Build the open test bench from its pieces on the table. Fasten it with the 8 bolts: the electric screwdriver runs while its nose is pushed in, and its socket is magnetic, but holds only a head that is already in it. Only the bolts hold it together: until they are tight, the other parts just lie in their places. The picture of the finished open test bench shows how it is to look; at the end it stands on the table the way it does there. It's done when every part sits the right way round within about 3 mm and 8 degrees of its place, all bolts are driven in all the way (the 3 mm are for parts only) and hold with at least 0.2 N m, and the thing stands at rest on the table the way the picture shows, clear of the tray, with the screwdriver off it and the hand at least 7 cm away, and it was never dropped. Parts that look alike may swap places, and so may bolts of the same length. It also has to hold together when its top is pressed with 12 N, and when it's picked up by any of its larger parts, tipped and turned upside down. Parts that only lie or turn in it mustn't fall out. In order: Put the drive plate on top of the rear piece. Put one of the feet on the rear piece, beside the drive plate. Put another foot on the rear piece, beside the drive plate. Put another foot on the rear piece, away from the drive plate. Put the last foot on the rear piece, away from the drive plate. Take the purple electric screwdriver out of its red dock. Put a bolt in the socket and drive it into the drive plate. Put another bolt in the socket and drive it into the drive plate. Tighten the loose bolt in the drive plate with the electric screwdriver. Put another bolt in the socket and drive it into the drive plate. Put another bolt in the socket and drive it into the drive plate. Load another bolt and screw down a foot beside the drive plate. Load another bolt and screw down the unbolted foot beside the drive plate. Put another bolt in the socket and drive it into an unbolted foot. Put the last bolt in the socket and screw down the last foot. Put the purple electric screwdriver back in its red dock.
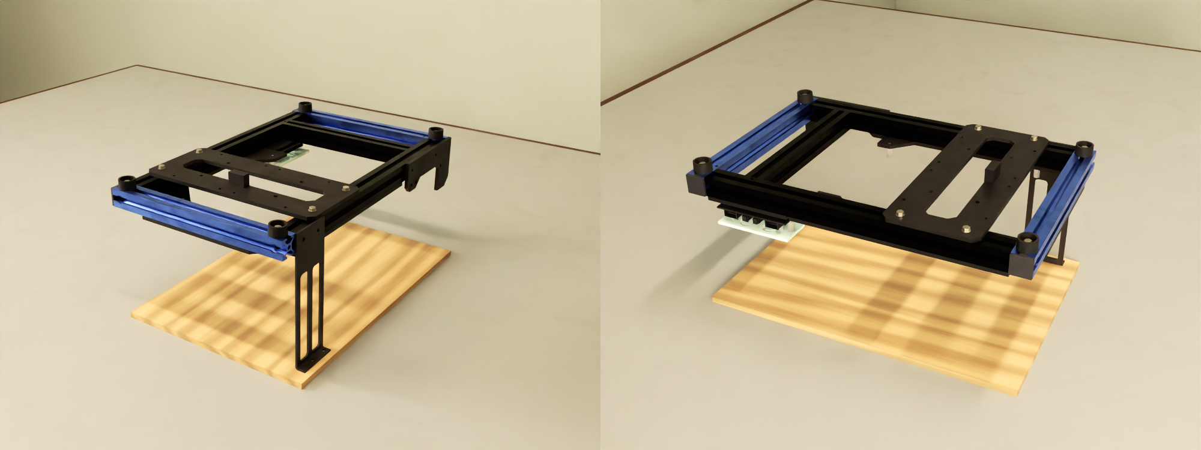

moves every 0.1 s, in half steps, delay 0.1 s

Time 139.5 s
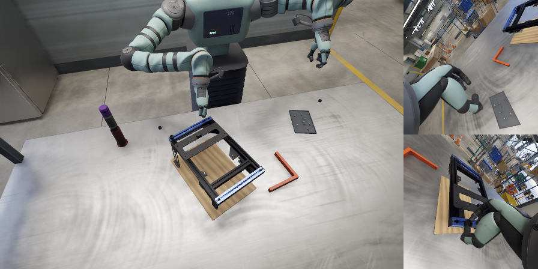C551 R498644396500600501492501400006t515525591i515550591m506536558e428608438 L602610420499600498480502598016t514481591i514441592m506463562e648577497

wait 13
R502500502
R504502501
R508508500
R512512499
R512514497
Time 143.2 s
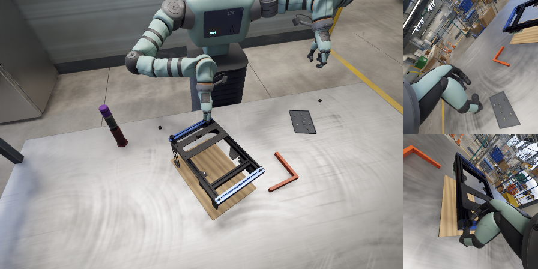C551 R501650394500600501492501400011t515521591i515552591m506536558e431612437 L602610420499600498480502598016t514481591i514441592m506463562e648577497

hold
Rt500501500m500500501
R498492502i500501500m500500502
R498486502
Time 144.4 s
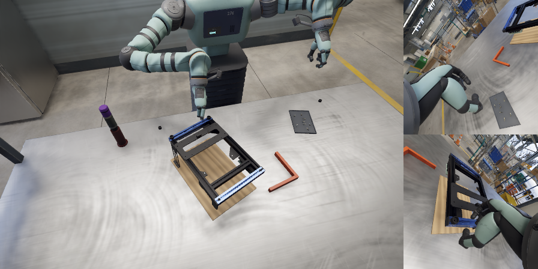C551 R496644395500600501492501400016t514519591i514560592m506536562e427607439 L602610420499600498480502598016t514481591i514441592m506463562e648577497

hold
hold
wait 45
R493494504
R481488508
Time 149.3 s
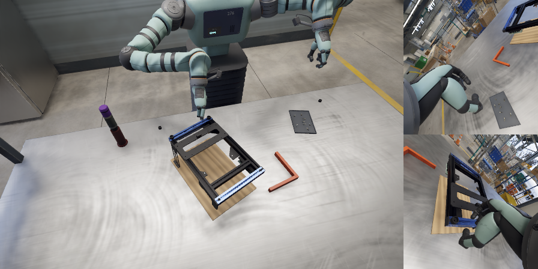C551 R496644395500600501492501400016t514519591i514560592m506536562e427607439 L602610420499600498480502598016t514481591i514441592m506463562e648577497

R462484515
R441482521
R424486525
R410496530
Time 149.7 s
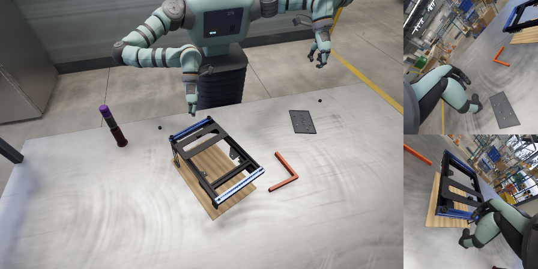C551 R486641398500600501492501400016t514519591i514560592m506536562e419604443 L602610420499600498480502598016t514481591i514441592m506463562e648577497

R407508533
R409518531
R414526529
R418534529
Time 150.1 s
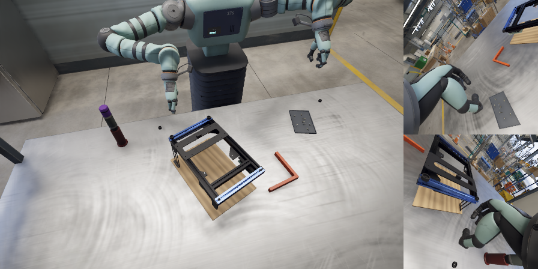C551 R466644405500600501492501400016t514519591i514560592m506536562e403598458 L602610420499600498480502598016t514481591i514441592m506463562e648577497

R420544526
R424552525
R430560524
R437566522
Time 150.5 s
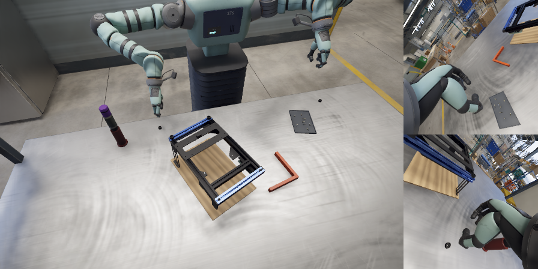C551 R449655410500600501492501400016t514519591i514560592m506536562e394589473 L602610420499600498480502598016t514481591i514441592m506463562e648577497

R445572519
R458574514
R472568510
R483550508
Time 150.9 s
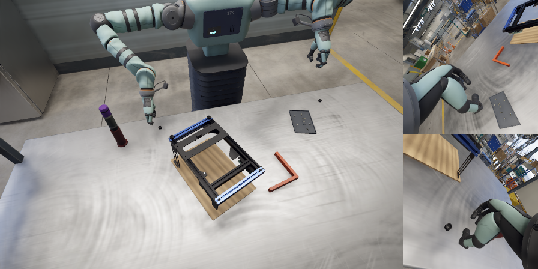C551 R438672414500600501492501400016t514519591i514560592m506536562e392590478 L602610420499600498480502598016t514481591i514441592m506463562e648577497

R493528506
R499510504
hold
hold
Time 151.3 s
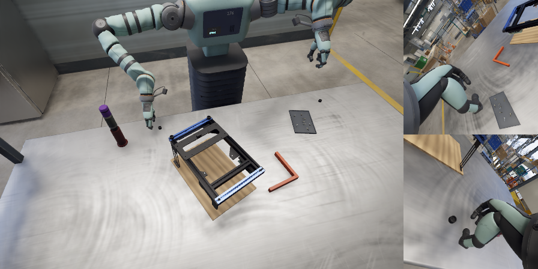C551 R436678414500600501492501400016t514519591i514560592m506536562e391596479 L602610420499600498480502598016t514481591i514441592m506463562e648577497

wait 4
R505498503
R511502502
R519506502
R527510502
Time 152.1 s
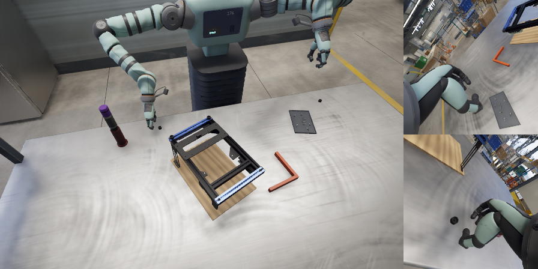C551 R438678414500600501492501400016t514519591i514560592m506536562e392597479 L602610420499600498480502598016t514481591i514441592m506463562e648577497

R525514503
R519516502
R511514502
R505510503
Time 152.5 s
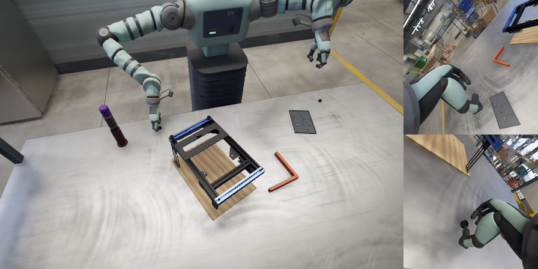C551 R442682414500600501492501400016t514519591i514560592m506536562e393604477 L602610420499600498480502598016t514481591i514441592m506463562e648577497

R500506502
hold
hold
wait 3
R500500502
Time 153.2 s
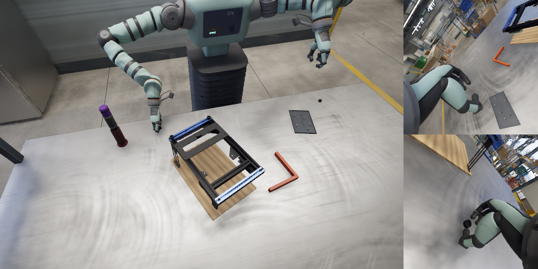C551 R443684414500600501492501400016t514519591i514560592m506536562e393606477 L602610420499600498480502598016t514481591i514441592m506463562e648577497

R501504504
R501506504
R500506502
hold
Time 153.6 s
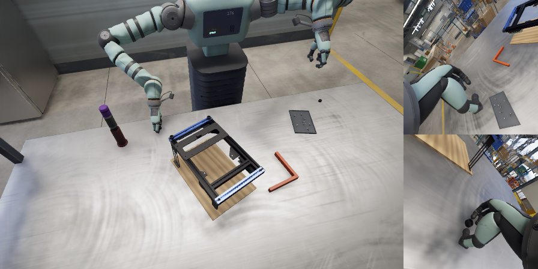C551 R443685414500600501492501400016t514519591i514559591m506536562e393607477 L602610420499600498480502598016t514481591i514441592m506463562e648577497

R500496502
hold
hold
hold
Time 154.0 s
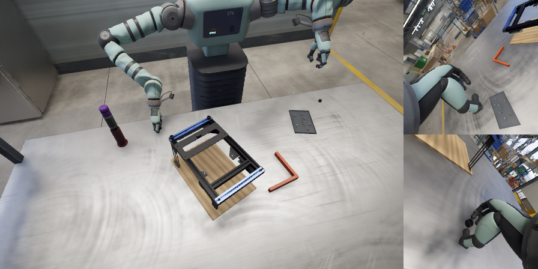C551 R443685414500600501492501400016t514519591i514559591m506536562e393607477 L602610420499600498480501598016t514481591i514441592m506463562e647577497

Ri499501501
hold
Rt500503500i500498501
Rt501505500i501495500
Ri501495500
Rt500503500i500495500
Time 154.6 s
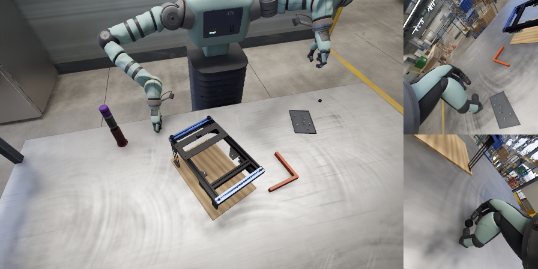C551 R443685414500600501492501400013t514521591i514558592m506536562e393607477 L602610420499600498480502598016t514481591i514441592m506463562e648577497

Rt500502500i500495500
Ri501495500
Rt500502500i501495500
hold
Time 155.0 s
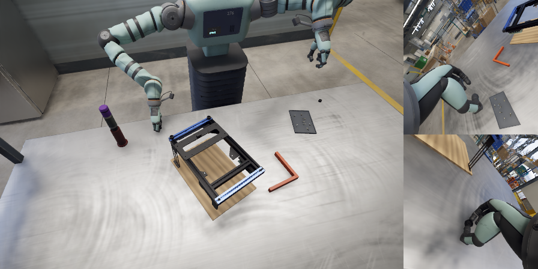C551 R443685414500600501492501400007t515525591i515552592m506536562e393607477 L602610420499600498480502598016t514481591i514441592m506463562e648577497

Rt500501499i500499499m500500499
Rm500500498
Rt500502499i500498499
Rm500500498
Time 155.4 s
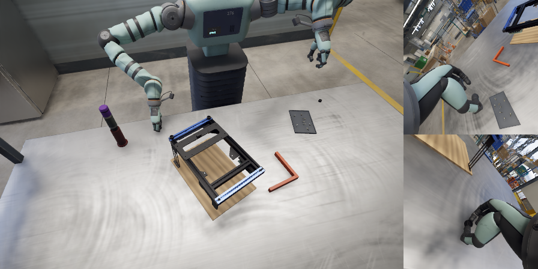C551 R443685414500600501492501400006t514525591i515550591m506536561e393607477 L602610420499600498480502598016t514481591i514441592m506463562e648577497

Rm500500498
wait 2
R500492502
R500486502
R500474502
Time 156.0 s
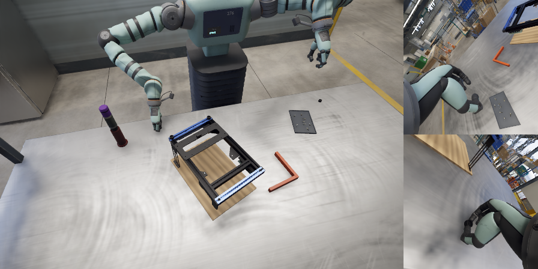C551 R443685414500600501492501400006t514525591i515550592m506536559e393606477 L602610420499600498480502598016t514481591i514441592m506463562e648577497

R500460502
R498452502
R500452502
R500468502
